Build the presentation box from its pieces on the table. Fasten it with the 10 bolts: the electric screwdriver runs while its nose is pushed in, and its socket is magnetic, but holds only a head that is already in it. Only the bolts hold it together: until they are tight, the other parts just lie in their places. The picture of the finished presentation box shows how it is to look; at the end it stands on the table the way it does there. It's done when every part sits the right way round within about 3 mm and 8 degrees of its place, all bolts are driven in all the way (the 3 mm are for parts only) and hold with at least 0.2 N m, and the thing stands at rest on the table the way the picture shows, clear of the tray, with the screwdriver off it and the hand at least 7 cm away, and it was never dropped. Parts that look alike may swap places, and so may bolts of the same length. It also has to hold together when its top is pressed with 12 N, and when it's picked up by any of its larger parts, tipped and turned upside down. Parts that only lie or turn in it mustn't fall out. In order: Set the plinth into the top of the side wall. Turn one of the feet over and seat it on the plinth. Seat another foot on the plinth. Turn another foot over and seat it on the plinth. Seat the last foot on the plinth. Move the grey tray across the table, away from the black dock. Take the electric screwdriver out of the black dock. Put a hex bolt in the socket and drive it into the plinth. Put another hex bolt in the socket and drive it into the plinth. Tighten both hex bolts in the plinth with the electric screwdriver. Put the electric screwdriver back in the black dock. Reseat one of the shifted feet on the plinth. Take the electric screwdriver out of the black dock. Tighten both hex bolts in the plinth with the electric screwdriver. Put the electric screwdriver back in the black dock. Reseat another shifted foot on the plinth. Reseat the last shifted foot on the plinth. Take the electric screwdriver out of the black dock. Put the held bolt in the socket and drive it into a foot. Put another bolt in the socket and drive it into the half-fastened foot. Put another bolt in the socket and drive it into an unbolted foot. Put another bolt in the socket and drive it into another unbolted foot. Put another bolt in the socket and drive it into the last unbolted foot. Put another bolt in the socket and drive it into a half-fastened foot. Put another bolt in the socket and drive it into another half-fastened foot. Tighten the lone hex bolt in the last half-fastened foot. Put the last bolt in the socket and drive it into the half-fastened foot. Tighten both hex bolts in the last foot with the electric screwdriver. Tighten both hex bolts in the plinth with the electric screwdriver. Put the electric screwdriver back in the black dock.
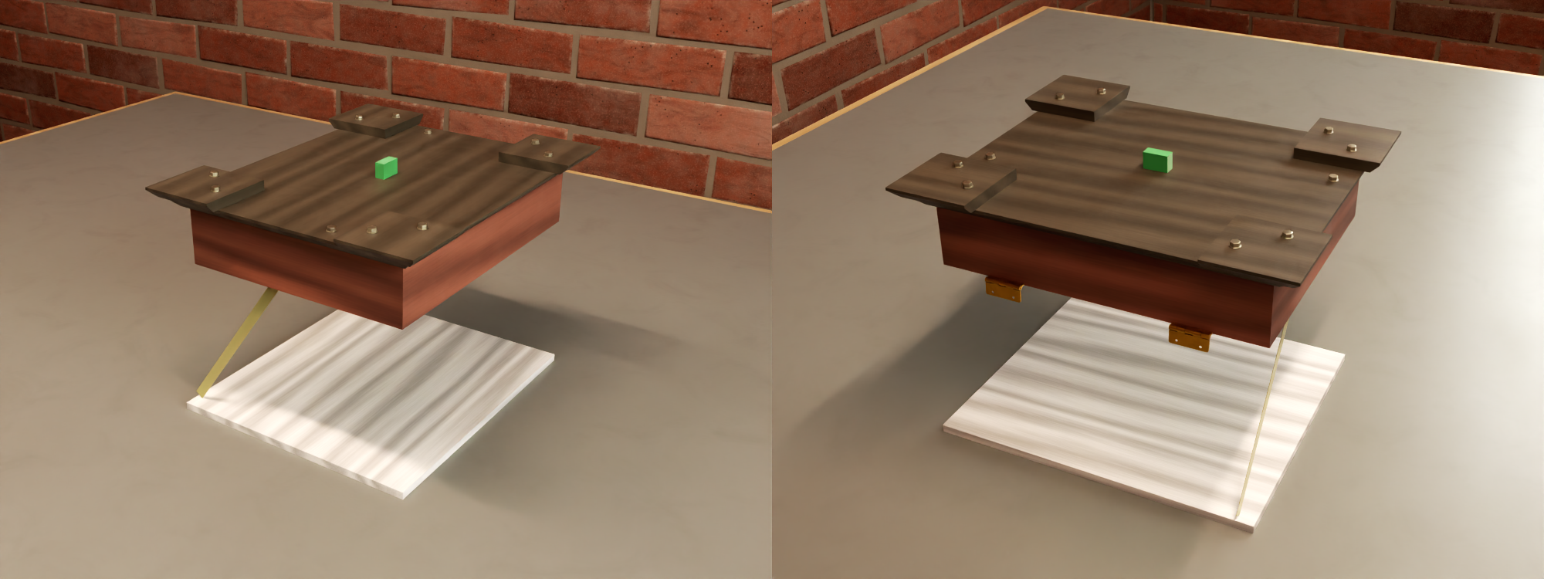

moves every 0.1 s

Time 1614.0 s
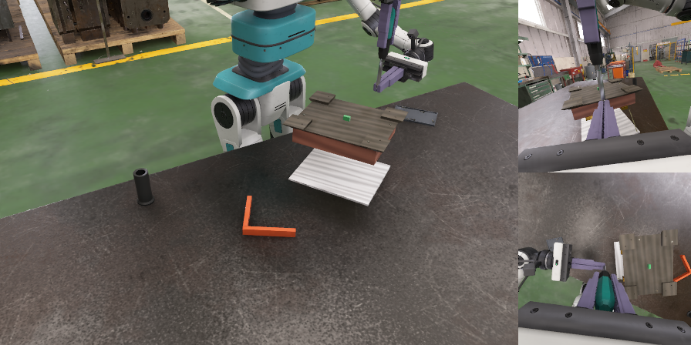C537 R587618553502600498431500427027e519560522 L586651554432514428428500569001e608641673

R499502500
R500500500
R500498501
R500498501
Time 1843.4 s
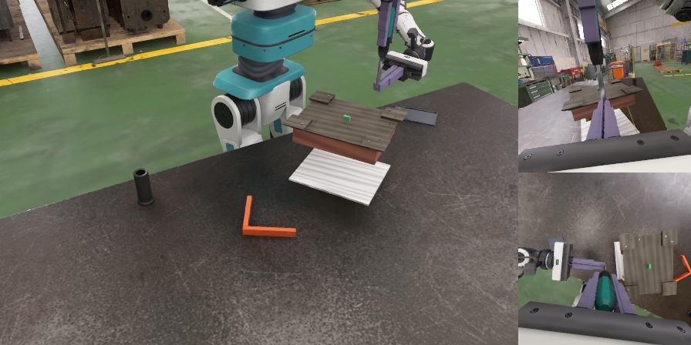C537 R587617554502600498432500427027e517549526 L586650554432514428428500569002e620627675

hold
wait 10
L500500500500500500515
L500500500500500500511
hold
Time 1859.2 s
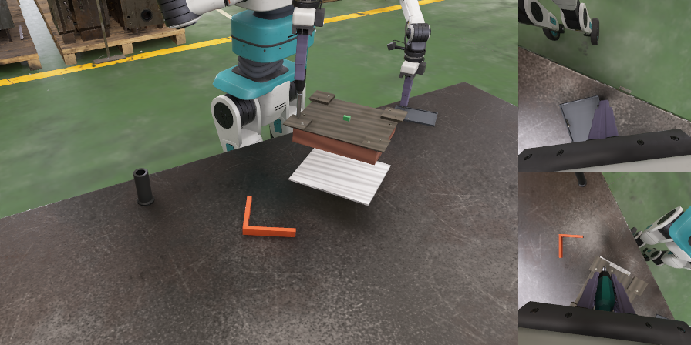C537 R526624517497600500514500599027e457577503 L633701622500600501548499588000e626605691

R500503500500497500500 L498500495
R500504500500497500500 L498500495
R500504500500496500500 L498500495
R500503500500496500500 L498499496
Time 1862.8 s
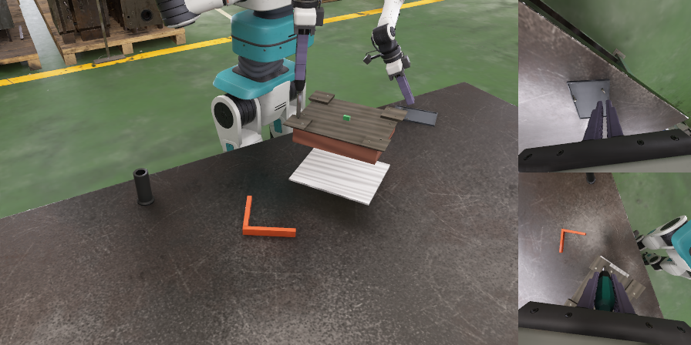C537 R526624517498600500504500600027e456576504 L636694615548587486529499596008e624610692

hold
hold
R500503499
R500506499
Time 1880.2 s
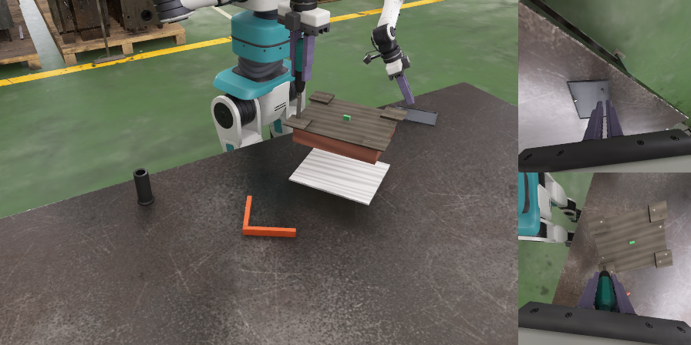C537 R527625517502600502572500430027e453574504 L636694615548587486529499596008e624610692

R500502500500491500500
hold
hold
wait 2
R500500500
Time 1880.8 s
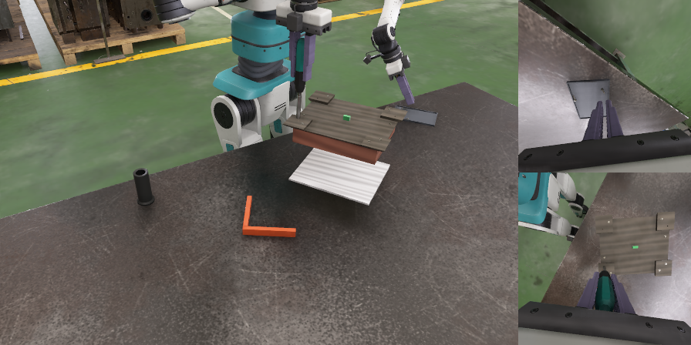C537 R527625517501600502577500436027e453574504 L636694615548587486529499596008e624610692

hold
R500500500
hold
hold
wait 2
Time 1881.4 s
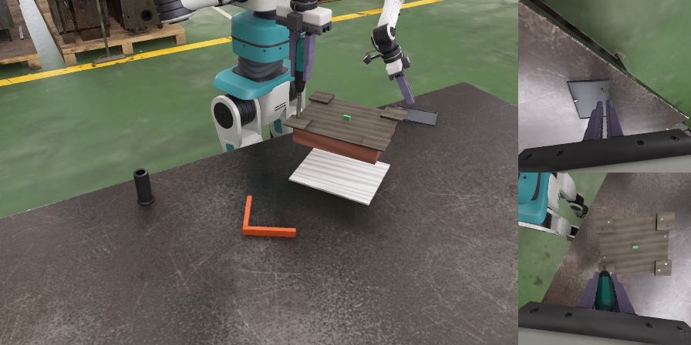C537 R527625517502600502577500436027e453574504 L636694615548587486529499596008e624610692

hold
hold
hold
hold
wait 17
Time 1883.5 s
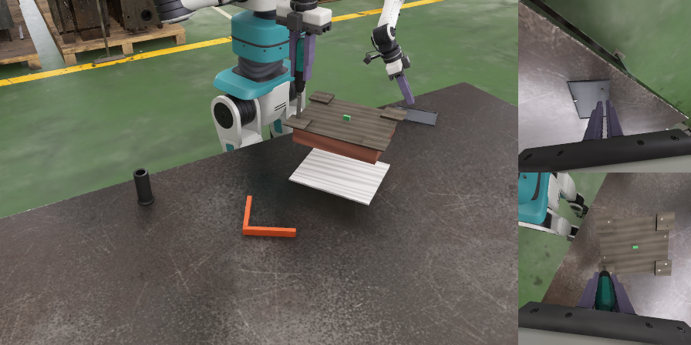C537 R527625517502600502577500436027e453574504 L636694615548587486529499596008e624610692

hold
hold
hold
hold
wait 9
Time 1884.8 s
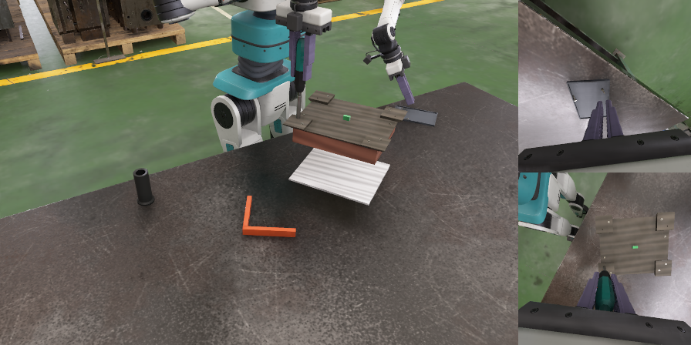C537 R527625517502600502577500436027e453574504 L636694615548587486529499596008e624610692

hold
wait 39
L499501501500499502500
L498502502500497506492
L496504506501493513500
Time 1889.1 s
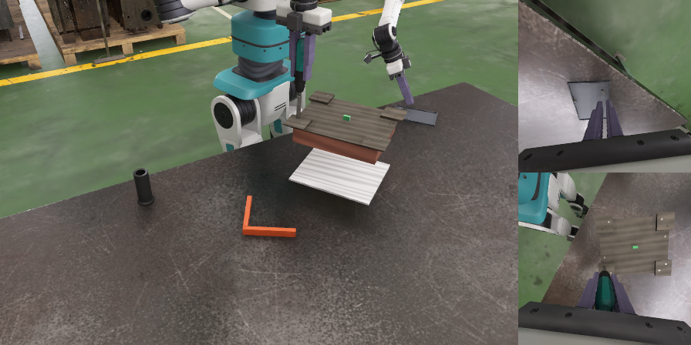C537 R527625517502600502577500436027e453574504 L635695615544589487527501596008e624609692

L494506509502490520500
L491506510503488524500
L489505509504487525500
L491505507504489520500
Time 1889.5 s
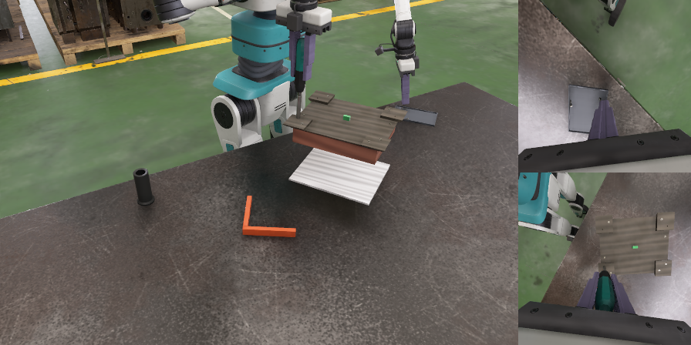C537 R527625517502600502577500436027e453574504 L632697619514599497509502600000e625606693

L494505504504493514500
L497506503502496508500
L499506502
L500504502
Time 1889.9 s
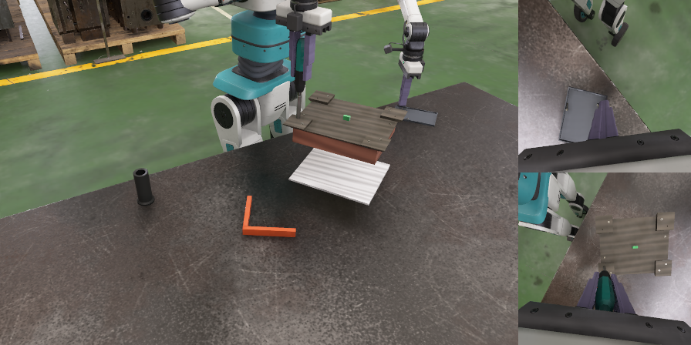C537 R527625517502600502577500436027e453574504 L630700621500600500502500600000e626607691

L500503500
L500502499
L500501497
L500501496
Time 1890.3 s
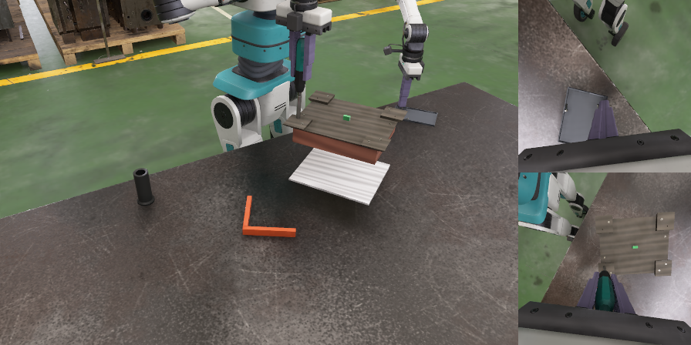C537 R527625517502600502577500436027e453574504 L630700620500600500502500600000e626608691

L500500495
L500500495
L500500494
L500500495
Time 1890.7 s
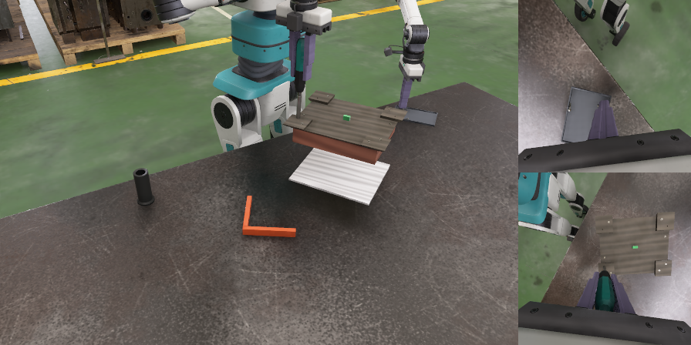C537 R527625517502600502577500436027e453574504 L630701618500600500502500600000e626608689

L500500496
L500498497
L501495499
L501493500501498499500
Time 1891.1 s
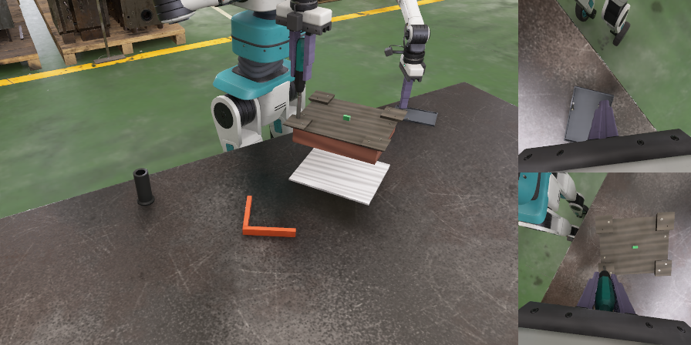C537 R527625517502600502577500436027e453574504 L630700617500600500502500600000e626608688

L503491500502495497514
L505492499503489493509
L507494499504482489500
L510496500504478486500
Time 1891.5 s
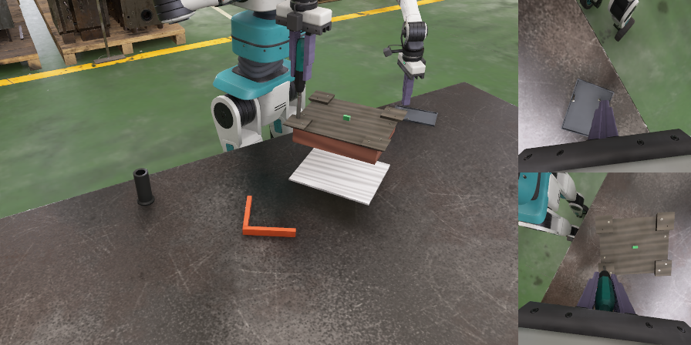C537 R527625517502600502577500436027e453574504 L633696617510599506485496599000e627609685

L511497499503478484500
L508498500502482487500
L505499500501488491500
L503500500500494495500
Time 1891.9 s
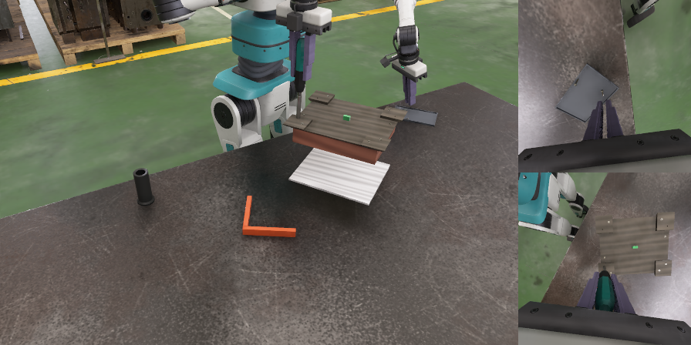C537 R527625517502600502577500436027e453574504 L636695616526596514458499591008e627612679

hold
hold
hold
hold
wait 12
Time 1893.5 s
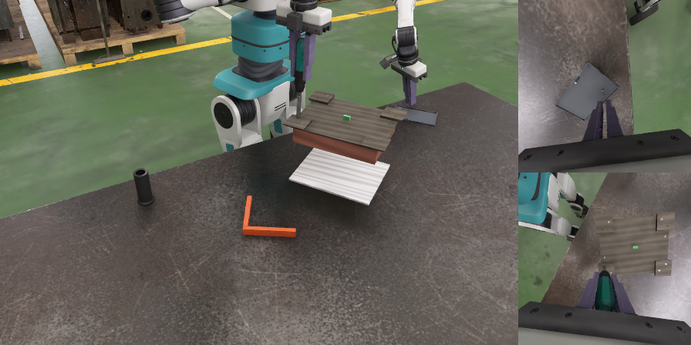C537 R527625517502600502577500436027e453574504 L636695616528595514457500590008e627612679

hold
hold
hold
hold
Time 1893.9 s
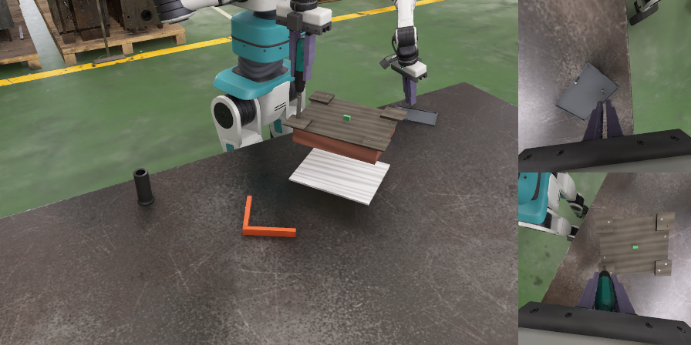C537 R527625517502600502577500436027e453574504 L636695616528595514457500590008e627612679

hold
hold
hold
L499501500
L498502499
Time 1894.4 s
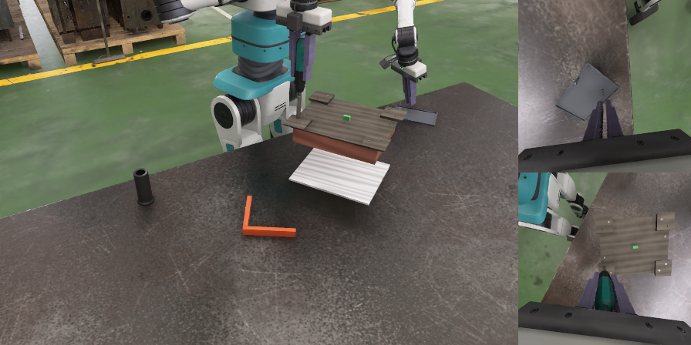C537 R527625517502600502577500436027e453574504 L636695616528595514457499590008e627612679

L496505498500501500500
L494508497
L494510497500501500500
L497509498
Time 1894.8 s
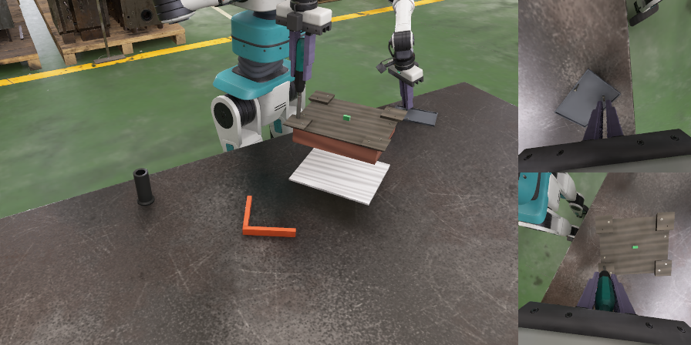C537 R527625517502600502577500436027e453574504 L634699615528595513458499591008e627614677

L499508499
L500505500
L500503500
hold
hold
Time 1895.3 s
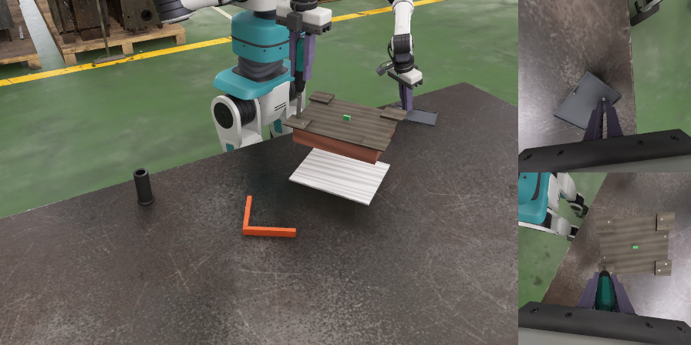C537 R527625517502600502577500436027e453574504 L634701615528595513458499591008e626615677

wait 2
L500501500500500500503
L500501500500500500503
L500501500500500500503
L500501500500500500503
L501501500500500500496
hold
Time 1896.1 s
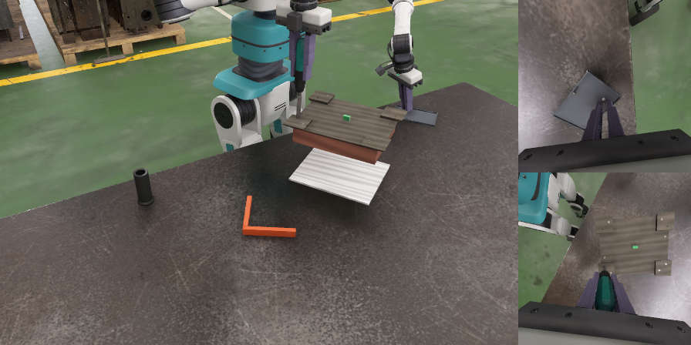C537 R527625517502600502577500436027e453574504 L634701615528595513458499591011e626615677

hold
hold
hold
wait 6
L500501500500500501500
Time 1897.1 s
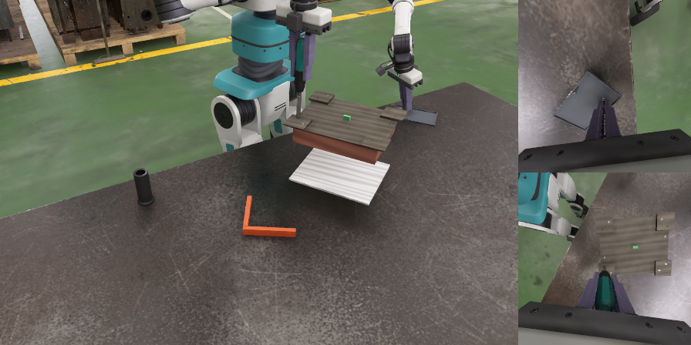C537 R527625517502600502577500436027e453574504 L634701615528595513458499591003e626615677

L500500499499500502500
L499501497497500505500
L499501496496500509500
L499502496495500512500
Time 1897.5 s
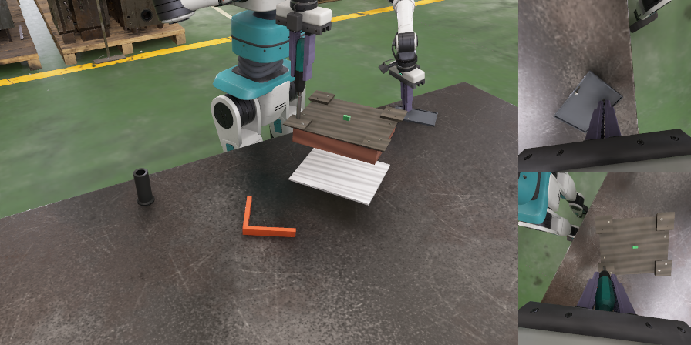C537 R527625517502600502577500436027e453574504 L634701614520597510458499591003e626614679

L499502497493500515495
L499502498494500513500
L501502500496500509500
L501501500497500505500
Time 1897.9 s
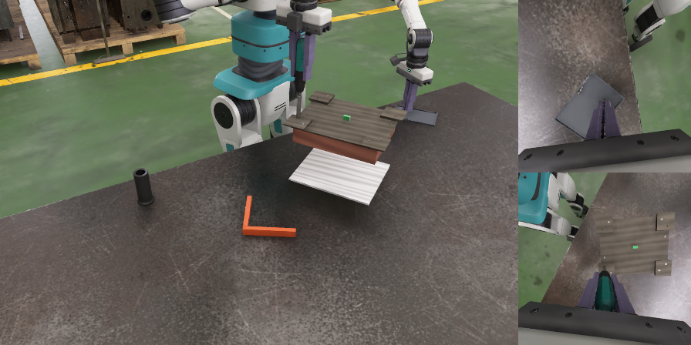C537 R527625517502600502577500436027e453574504 L633702613501600502459499591003e626612683

hold
hold
hold
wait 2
L500499500
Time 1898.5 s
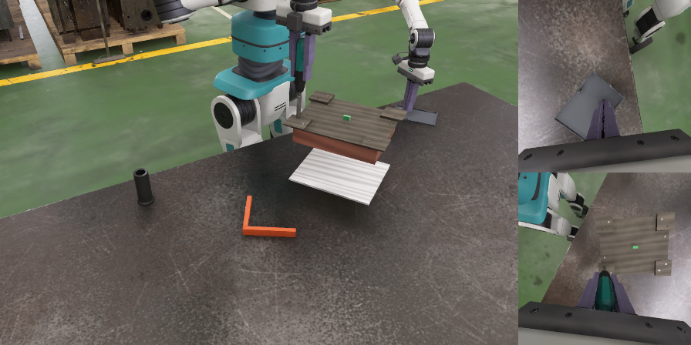C537 R527625517502600502577500436027e453574504 L633702613500600500458500591002e626612684

L500497500
L500493500e502494500
L500489499
L498485496499500502500
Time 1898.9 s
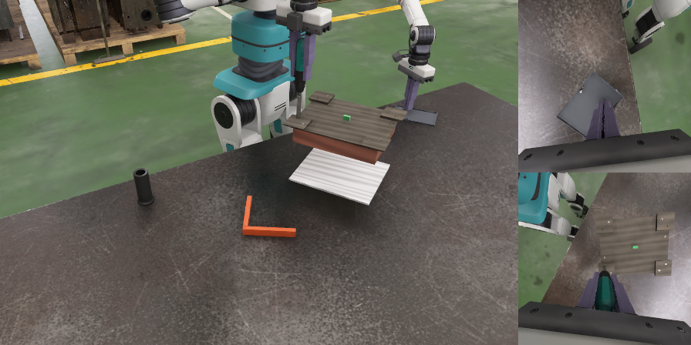C537 R527625517502600502577500436027e453574504 L633699613500600500459500591002e627610684

L493483492496499504500
L487481483492497508500
L478479472488495513500
L473478464485494516500
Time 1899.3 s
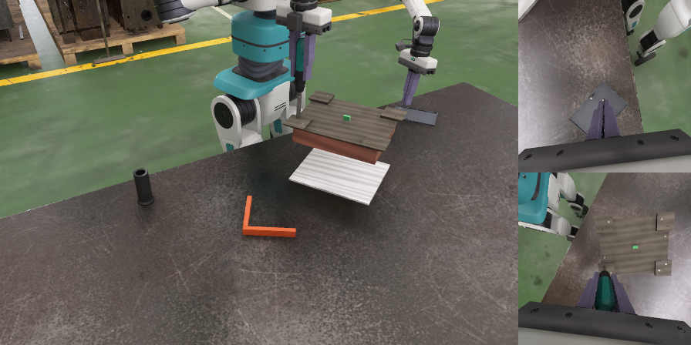C537 R527625517502600502577500436027e453574504 L627690605488599489454505589002e627608686

L471478462483494518500
L471476463483494519500
L471475465483494520500
L471474466484494520500
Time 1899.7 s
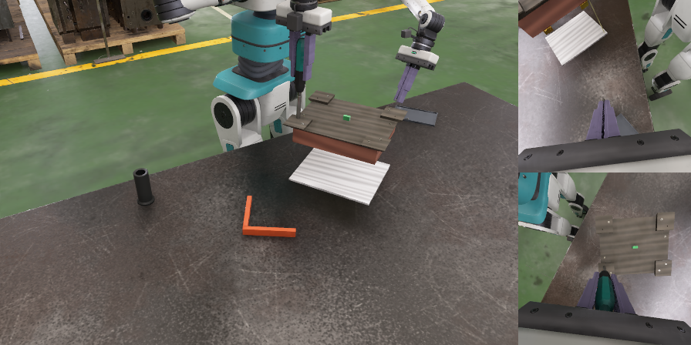C537 R527625517502600502577500436027e453574504 L615680589464586463444511582002e626611687

L470472467484494520500
L470470466485495521500
L473469466485496521500
L474470465485496521500
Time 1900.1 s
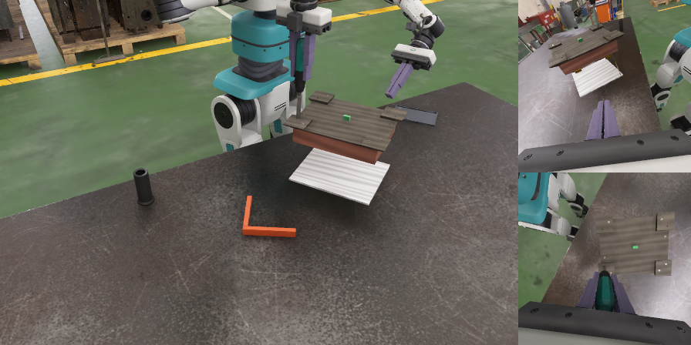C537 R527625517502600502577500436027e453574504 L602667574444560443434510575002e624616686

L473472465485496521500
L473473466486497521500
L475472468487498521500
L480477474489498517500
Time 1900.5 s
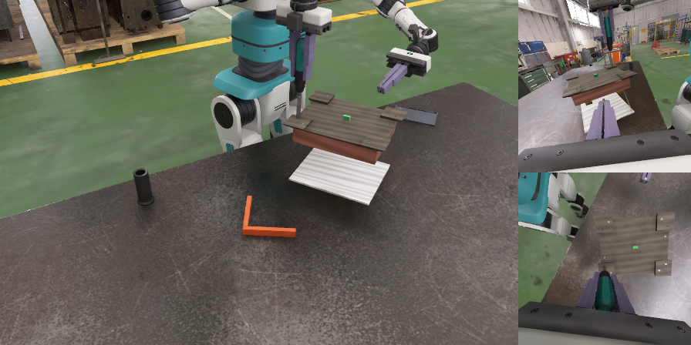C537 R527625517502600502577500436027e453574504 L590654559433526431429503570002e619628679

L487486483493499511500
L494493491496499506500e496506493
hold
hold
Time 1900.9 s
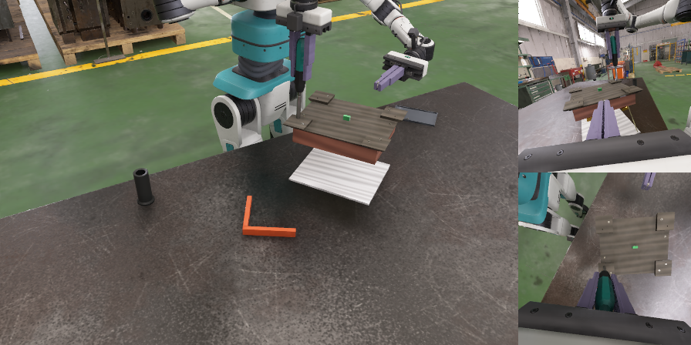C537 R527625517502600502577500436027e453574504 L587650554432513428428500569002e616632675

L499501500
hold
hold
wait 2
R500498500
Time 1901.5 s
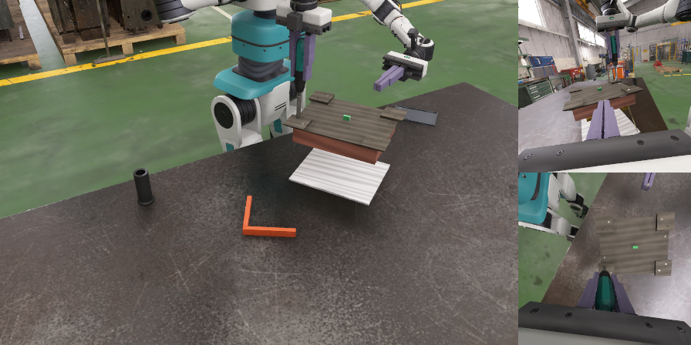C537 R527625517502600502577500436027e453574504 L586650554432514428428500569002e616632675

R500496500
R499493501
R499489501
R501486501
